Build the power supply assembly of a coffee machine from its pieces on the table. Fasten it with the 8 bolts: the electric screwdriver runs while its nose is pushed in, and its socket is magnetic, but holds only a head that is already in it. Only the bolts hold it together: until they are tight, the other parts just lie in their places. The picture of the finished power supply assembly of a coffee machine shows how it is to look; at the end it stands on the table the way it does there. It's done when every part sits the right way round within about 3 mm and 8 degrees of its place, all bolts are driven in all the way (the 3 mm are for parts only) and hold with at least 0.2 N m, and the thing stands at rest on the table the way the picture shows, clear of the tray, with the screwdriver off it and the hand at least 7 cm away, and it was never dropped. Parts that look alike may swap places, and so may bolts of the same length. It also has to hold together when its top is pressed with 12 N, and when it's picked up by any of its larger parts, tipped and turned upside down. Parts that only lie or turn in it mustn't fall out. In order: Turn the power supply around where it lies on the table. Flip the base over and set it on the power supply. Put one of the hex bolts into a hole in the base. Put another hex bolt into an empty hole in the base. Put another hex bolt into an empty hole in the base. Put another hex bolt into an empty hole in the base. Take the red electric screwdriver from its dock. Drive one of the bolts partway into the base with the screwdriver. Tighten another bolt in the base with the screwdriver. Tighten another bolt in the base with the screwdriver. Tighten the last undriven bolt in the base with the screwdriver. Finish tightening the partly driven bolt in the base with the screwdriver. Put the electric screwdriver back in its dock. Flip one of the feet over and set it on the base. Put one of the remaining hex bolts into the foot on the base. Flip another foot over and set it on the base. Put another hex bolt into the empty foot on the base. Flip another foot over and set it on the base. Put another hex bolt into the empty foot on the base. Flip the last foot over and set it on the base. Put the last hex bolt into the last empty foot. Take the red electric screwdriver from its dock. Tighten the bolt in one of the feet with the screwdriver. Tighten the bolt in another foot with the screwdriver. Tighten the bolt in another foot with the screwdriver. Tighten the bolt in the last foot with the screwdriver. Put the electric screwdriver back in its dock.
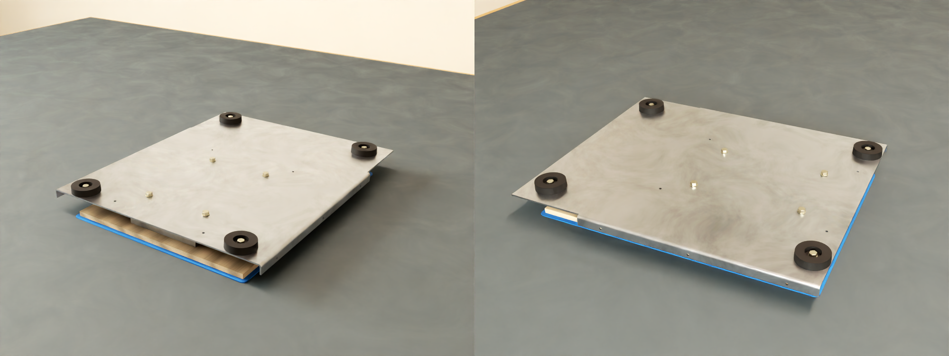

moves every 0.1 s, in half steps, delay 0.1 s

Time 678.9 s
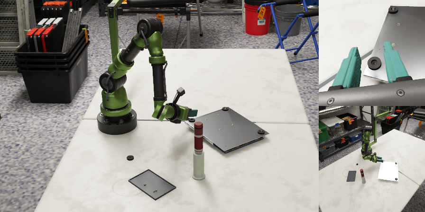C528 R522734677555542572580499440037e485639664

R479456417482512503500
R475462411478512504500
R475466409476512505500
R475472409477510508500
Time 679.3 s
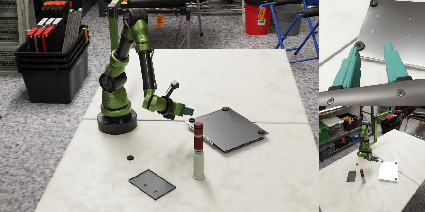C528 R517725658560554560574492433037e472631668

R474488406477510515500
R475502401476512519496
R474506399477512523500
R472508398478510525500e522510488
